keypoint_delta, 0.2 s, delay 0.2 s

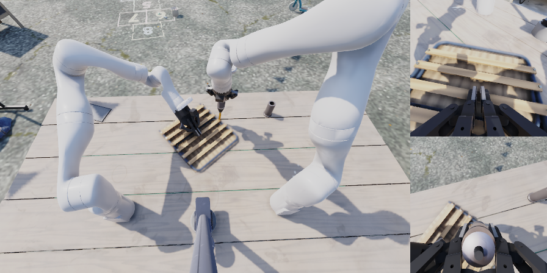R 77 612 590, 10 90 42, 98 0 -22, 38. L -42 763 498, 55 66 -50, -62 -8 -78, 6. Camera 811, 0 85 52, 100 0 0

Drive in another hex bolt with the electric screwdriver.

R500505500510500498490500502 L500505500496501496501502503
